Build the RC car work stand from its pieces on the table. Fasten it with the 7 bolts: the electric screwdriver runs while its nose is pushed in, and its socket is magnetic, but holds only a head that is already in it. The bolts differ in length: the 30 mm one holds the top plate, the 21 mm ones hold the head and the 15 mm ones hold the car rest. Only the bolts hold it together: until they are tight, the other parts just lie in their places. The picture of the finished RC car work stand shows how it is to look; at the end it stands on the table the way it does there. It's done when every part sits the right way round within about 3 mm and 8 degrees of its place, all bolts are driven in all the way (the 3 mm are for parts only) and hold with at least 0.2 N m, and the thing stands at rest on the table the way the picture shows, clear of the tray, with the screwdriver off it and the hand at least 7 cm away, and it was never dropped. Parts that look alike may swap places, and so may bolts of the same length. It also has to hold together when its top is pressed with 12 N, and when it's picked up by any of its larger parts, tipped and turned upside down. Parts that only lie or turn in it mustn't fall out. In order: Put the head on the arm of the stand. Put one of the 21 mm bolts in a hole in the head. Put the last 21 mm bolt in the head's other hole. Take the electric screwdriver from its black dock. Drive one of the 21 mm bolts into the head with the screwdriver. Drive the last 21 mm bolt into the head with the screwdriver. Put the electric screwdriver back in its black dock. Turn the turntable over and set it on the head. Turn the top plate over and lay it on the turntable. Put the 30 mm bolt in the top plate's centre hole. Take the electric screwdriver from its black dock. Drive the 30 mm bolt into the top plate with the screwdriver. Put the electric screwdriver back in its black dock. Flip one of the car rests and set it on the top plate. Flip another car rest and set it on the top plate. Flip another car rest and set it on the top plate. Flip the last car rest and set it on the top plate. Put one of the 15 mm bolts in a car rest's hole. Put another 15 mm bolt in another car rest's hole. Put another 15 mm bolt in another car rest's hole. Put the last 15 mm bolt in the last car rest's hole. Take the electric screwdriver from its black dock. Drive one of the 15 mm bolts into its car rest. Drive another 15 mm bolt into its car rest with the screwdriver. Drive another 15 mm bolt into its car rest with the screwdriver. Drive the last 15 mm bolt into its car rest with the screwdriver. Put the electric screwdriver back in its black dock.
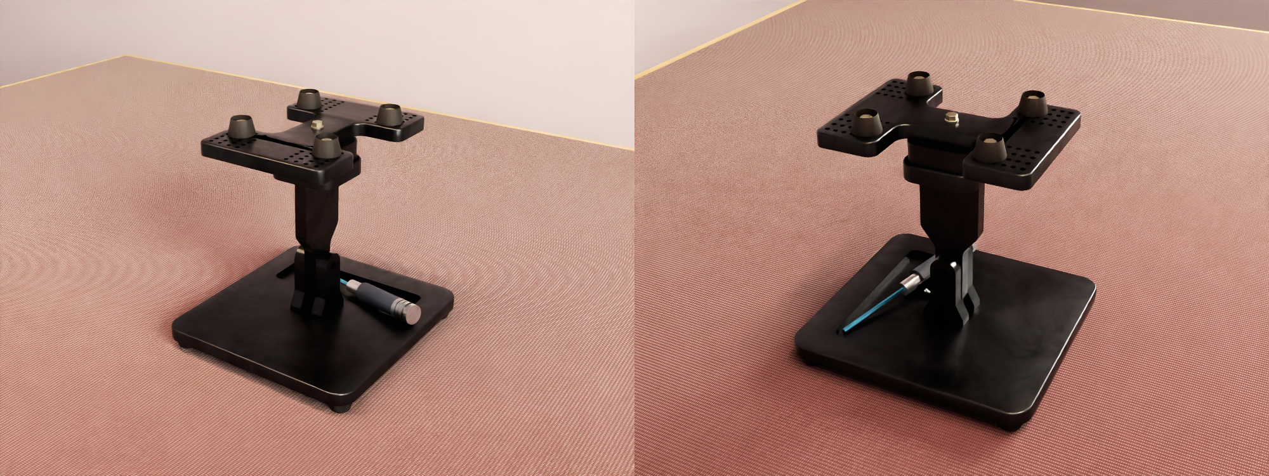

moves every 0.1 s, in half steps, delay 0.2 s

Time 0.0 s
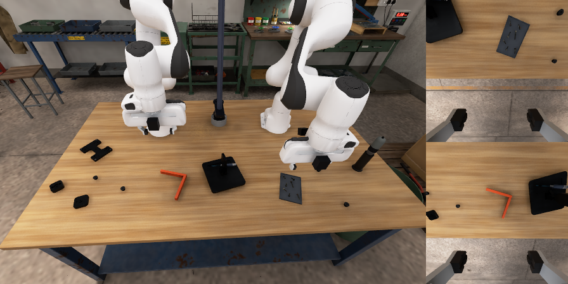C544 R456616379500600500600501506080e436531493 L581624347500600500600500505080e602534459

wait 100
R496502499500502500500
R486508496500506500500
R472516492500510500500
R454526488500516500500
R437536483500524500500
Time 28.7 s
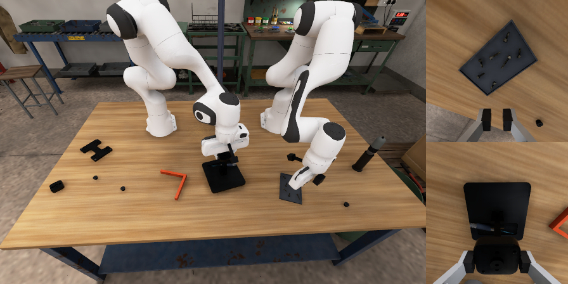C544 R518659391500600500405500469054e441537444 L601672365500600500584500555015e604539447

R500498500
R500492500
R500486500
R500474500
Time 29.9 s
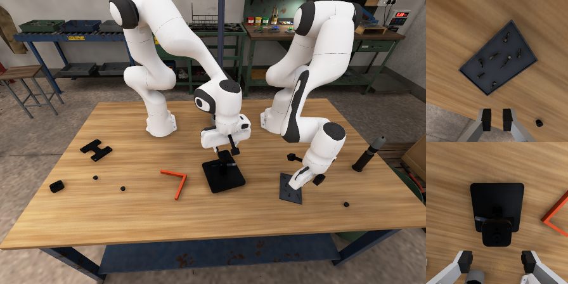C544 R518647391500600500405500469065e441533455 L601672365500600500584500555015e604539447

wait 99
R497498499 L500496500
R489494497 L500488500502504499500
R474492498500504500500 L499480498501508497500
R454488494500508500500 L499478498501516496500
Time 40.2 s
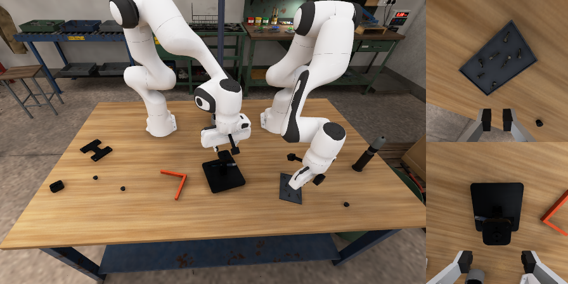C544 R518647391500600500405500469065e441533455 L601672365500600500584500555015e604539447

R432488493500510500500 L497492499502526493500
R413490491500514500500 L497518499504538488500
R402496491500518500500 L497544499506542487500
R397502488501518502500 L498564501504540488500
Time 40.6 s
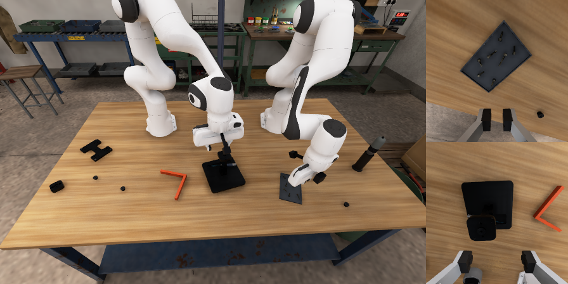C544 R508645390500600500404500473065e441531464 L601668365503600501589497545015e604538449

R398506490501518502500 L501566502503532491500
R398508490499518503500 L499552503503520495500
R398510490499520503500 L500532500501510497500
R398514490501520502500 L500514500499504498500
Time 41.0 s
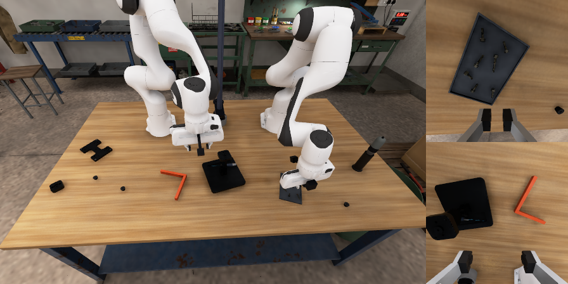C544 R487645388501600500401501486065e441530476 L601680365513599503598487517015e602543441

R396514491501518502500e499500511
R398514490501518502500
R398514490498518501500
R396516491500518500500
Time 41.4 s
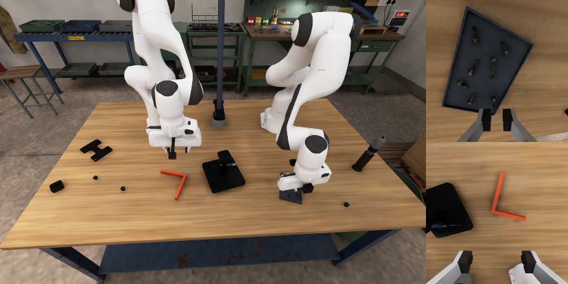C544 R466647386500600500400500499065e440530480 L601684365514599502598486512015e602545438

R396514491501518502500
R396516491501518502500 L500500500
R398516492499518503500
R398518492499518503500
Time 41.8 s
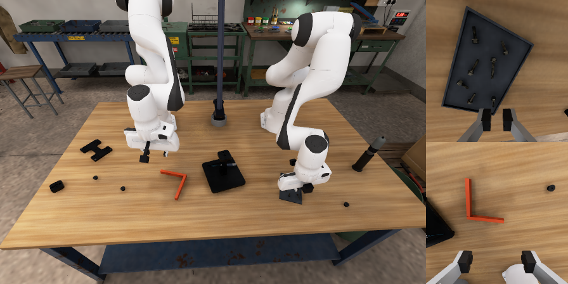C544 R446650384501600500401501511065e437529478 L601684365514599502598486513015e602545438

R399518490499518503500
R397520488500520500500
R397520488500518500500
R397520488501518502500
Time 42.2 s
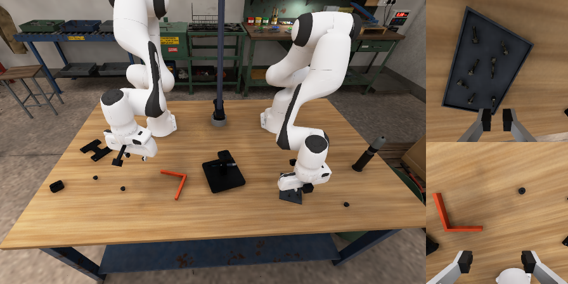C544 R422654382500600500403500525065e433529472 L601684365514599502598486513015e602545438

R397518488499518503500
R398520490499518503500
R398522492500518500500
R402524491500518500500
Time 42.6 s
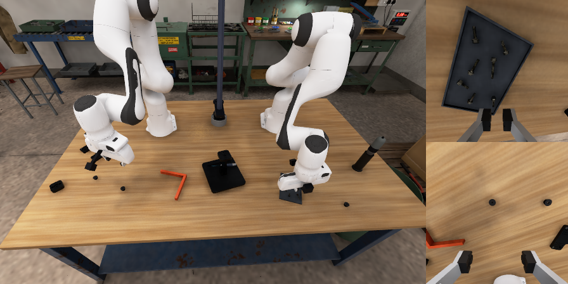C544 R401658380500600500407500538065e425530464 L601684365514599502598486513015e602545438

R401524489499520503500
R399524490499520503500
R400522491500518500500e441522469
R400524491500518500500
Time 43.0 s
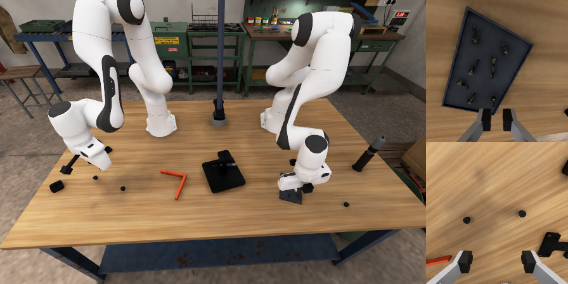C544 R380663378500600500413500550065e415533455 L601684365514599502598486513015e602545438

R399526490498518501500
R399530490499518503500
R399530490499518503500
R401534489498518501500
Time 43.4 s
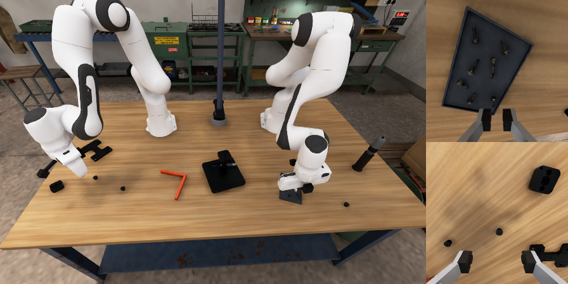C544 R358668376500600500421500561065e403538449 L601684365514599502598486513015e602545438

R406536491498518501500
R419536491500516500500
R437532489499512503500
R458526493499508503500
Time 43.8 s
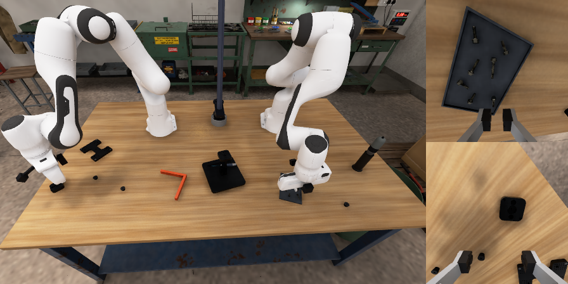C544 R337675374500600500430500571065e391546442 L601684365514599502598486513015e602545438

R475518496
hold
R497502499
hold
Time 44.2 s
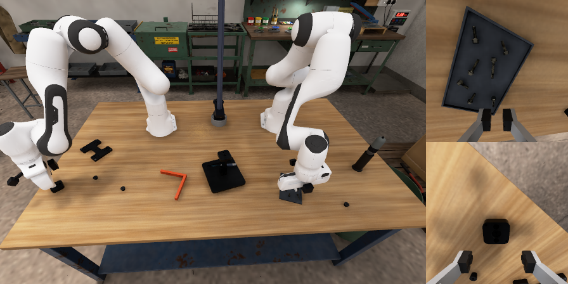C544 R328680373500600500434500575065e384552439 L601684365514599502598486513015e602545438

hold
hold
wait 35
L500504500
L499512498
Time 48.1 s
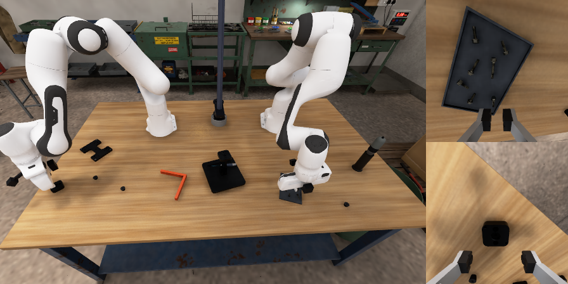C544 R327681373499600500434499575065e384552438 L601684365514599502598486513015e602545438

L499522498500502500500
L501528497
L502530499
L500524500
